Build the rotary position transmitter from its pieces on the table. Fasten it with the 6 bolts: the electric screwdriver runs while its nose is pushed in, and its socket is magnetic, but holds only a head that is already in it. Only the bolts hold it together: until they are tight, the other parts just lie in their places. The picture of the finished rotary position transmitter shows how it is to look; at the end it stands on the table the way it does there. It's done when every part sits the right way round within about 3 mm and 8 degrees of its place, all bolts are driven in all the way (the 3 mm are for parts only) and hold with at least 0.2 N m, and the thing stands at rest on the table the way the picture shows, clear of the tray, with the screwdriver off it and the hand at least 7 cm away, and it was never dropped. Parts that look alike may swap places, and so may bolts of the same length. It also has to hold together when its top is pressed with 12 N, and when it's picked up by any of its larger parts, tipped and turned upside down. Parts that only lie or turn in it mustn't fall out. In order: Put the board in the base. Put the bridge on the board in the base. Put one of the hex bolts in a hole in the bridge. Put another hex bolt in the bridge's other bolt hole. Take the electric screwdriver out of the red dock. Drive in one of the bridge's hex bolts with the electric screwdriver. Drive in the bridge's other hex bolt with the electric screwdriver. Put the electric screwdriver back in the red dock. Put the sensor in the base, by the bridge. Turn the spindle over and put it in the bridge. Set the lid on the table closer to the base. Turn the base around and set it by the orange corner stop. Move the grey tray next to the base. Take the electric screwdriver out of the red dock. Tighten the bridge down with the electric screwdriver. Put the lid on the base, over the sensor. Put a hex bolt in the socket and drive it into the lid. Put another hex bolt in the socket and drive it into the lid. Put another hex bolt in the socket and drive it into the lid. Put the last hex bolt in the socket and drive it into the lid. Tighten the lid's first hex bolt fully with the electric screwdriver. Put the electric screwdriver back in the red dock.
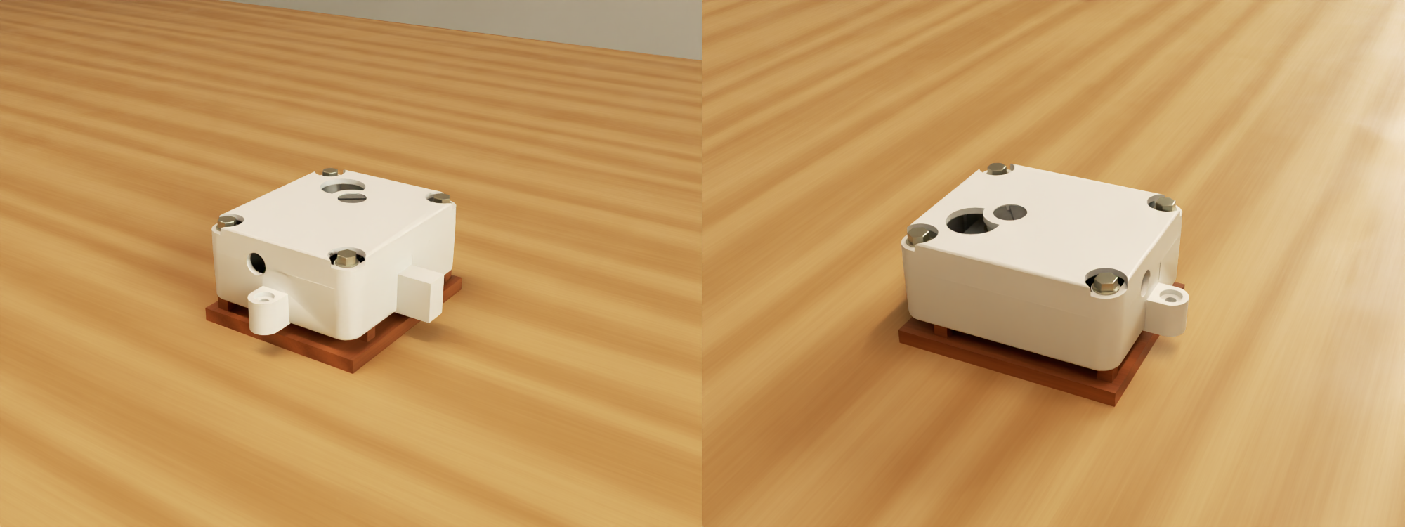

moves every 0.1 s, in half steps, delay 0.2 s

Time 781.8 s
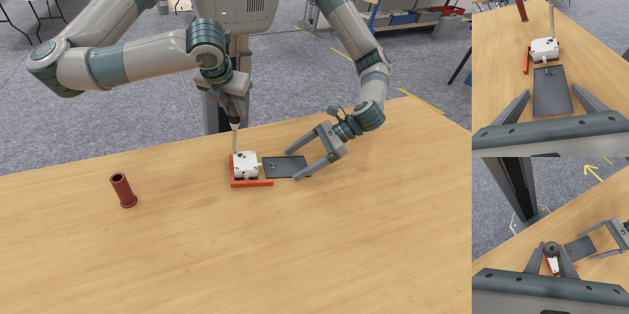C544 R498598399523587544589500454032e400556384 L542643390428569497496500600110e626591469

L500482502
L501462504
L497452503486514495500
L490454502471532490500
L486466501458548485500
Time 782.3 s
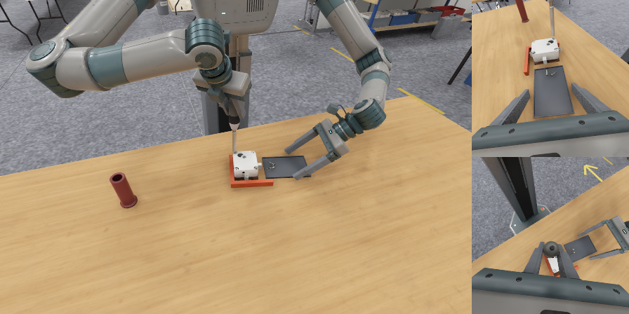C544 R497598399523587544589500454032e400556384 L542641390428569497496500600110e627590469

L484476500451556483460
L484486500450560481460
L485490499450562481460
L485494499453564482465
L485494499453566482500
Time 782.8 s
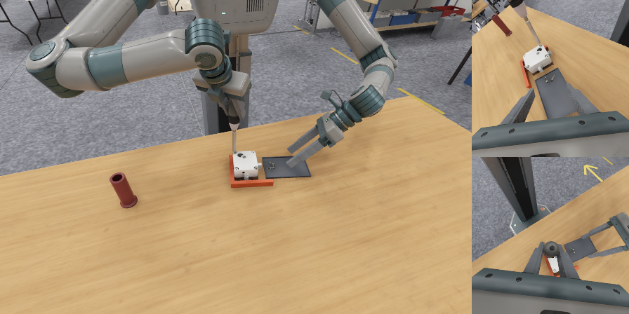C544 R497598399523587544589500454032e400556384 L540634389435576498528526592069e627586464

L484496502455566482500
L484494500457566481500
L486496501459568483500
L487494499461570482500
L486496501463570482500
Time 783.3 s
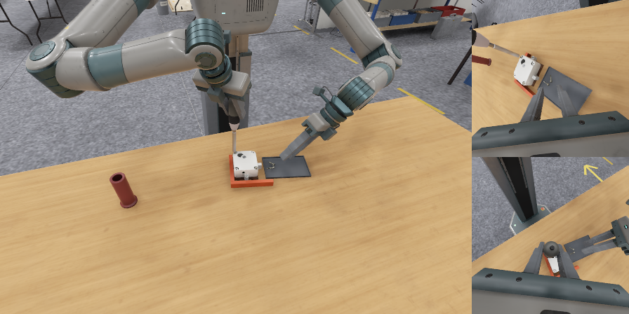C544 R497598399523587544589500454032e400556384 L537633389445583500569546555034e626583457

L485498499463570482500
L486500501465572482500e486472456
L486500501467572481500
L488498501469574483500
L488498501469574483500
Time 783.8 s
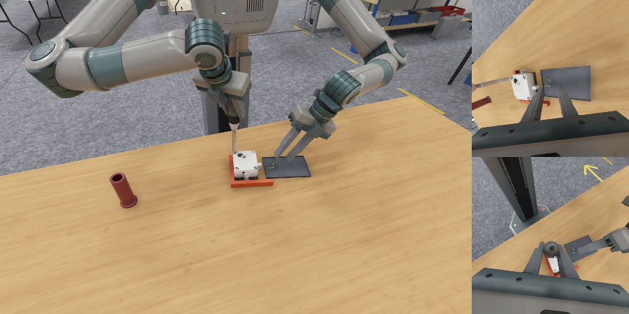C544 R497598399523587544589500454032e400556384 L534633389456590501590544500034e623578449

L488498501472574484500
L487498499474574484500
L485500499476576483500
L485500499477576483500
L485502499479578482500
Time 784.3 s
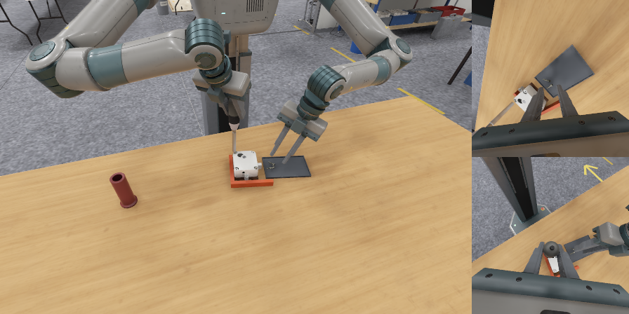C544 R497598399523587544589500454032e400556384 L531633389467595501581528449034e619572440

L487502499481578482500
L487506499483578481500
L485510499484576483500
L487518499489562486500
L492524500492546492500
